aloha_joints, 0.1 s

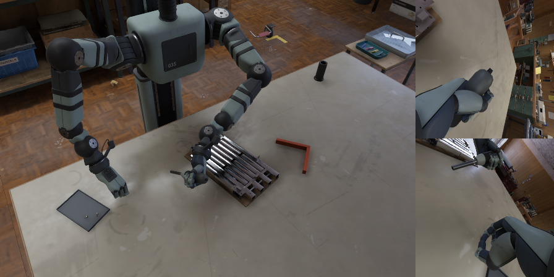R joints 136 37 -36 116 -38 7 -68, 411 -403 24, 3 -2 -100, 94 33 3, 0, tips 15 33 90, 17 44 92, 5 37 54, -9 36 48. L joints 77 3 73 79 -4 24 50, 550 -232 117, 25 -95 21, -61 2 79, 0, tips 31 -55 85, 16 -28 62, 5 -27 61, -7 -24 56. Torso joints 654. Base. Camera 1101 -506 939, -59 38 -71, 54 84 1
[1.337, 0.052, 1.278, 1.376, -0.077, 0.425, 0.872, 0.00, 0.031, -0.055, 0.085, 0.016, -0.028, 0.062, 0.005, -0.027, 0.061, -0.007, -0.024, 0.056, 2.377, 0.649, -0.623, 2.021, -0.662, 0.124, -1.189, 0.00, 0.015, 0.033, 0.090, 0.017, 0.044, 0.092, 0.005, 0.037, 0.054, -0.009, 0.036, 0.048, 0.654, 0.000, 0.000, 0.000]

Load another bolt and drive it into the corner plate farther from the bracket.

[1.279, -0.009, 1.318, 1.240, -0.002, 0.328, 0.977, 0.00, 0.029, -0.061, 0.081, 0.018, -0.037, 0.044, 0.005, -0.037, 0.046, -0.008, -0.036, 0.045, 2.345, 0.628, -0.616, 1.998, -0.734, -0.017, -1.376, 0.00, 0.015, 0.036, 0.088, 0.017, 0.040, 0.089, 0.005, 0.037, 0.054, -0.008, 0.035, 0.048, 0.654, 0.000, 0.000, 0.000]
